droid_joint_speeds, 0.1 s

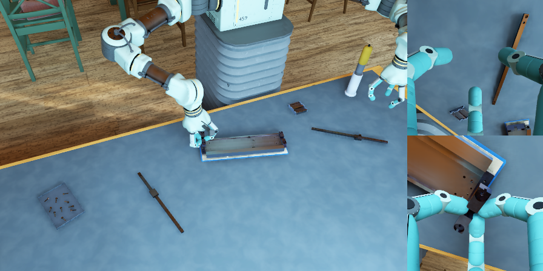R joints 86 68 -106 111 -114 76 -53, 428 -338 51, 4 17 -98, -26 -95 -17, 9, tips 0 -17 132, 9 7 131, -8 7 131. L joints 84 49 -83 86 -131 113 -1, 548 329 140, 0 0 -100, 100 0 0, 59, tips 0 38 146, 33 -19 147, -32 -19 147. Torso joints 325. Base. Camera 1216 -636 986, -63 24 -73, 36 93 0

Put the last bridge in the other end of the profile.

[-0.01, -0.01, 0.00, -0.01, 0.00, -0.01, 0.00, 1.00, 0.000, 0.000, 0.000, 0.000, 0.000, 0.000, 0.000, 0.000, 0.000, 0.00, 0.00, 0.00, 0.00, 0.00, 0.00, 0.00, 0.58, 0.000, 0.000, 0.000, 0.000, 0.000, 0.000, 0.000, 0.000, 0.000, 0.000, 0.000, 0.000, 0.00]
